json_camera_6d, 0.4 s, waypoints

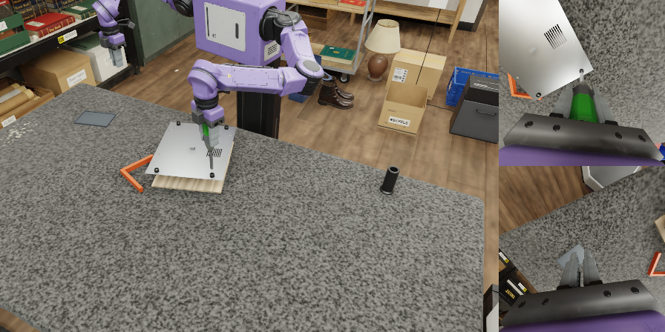R -528 -415 1530, -1 76 65, 80 40 -45, 12. L -121 -84 1162, 0 75 66, 68 48 -55, 33. Base. Camera 919, 1 -76 -65
{"right": {"position": [-0.528, -0.415, 1.530], "rotation": [0.598, -0.515, 0.614, 0.801, 0.397, -0.448], "gripper": 0.012}, "left": {"position": [-0.121, -0.084, 1.162], "rotation": [0.729, -0.450, 0.515, 0.684, 0.483, -0.546], "gripper": 0.033}, "base": [0.000, 0.000, 0.000]}

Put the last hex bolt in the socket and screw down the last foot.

{"right": {"position": [-0.528, -0.415, 1.530], "rotation": [0.598, -0.515, 0.614, 0.801, 0.396, -0.448], "gripper": 0.012}, "left": {"position": [-0.121, -0.077, 1.170], "rotation": [0.730, -0.452, 0.513, 0.684, 0.481, -0.548], "gripper": 0.023}, "base": [0.000, 0.000, 0.000]}
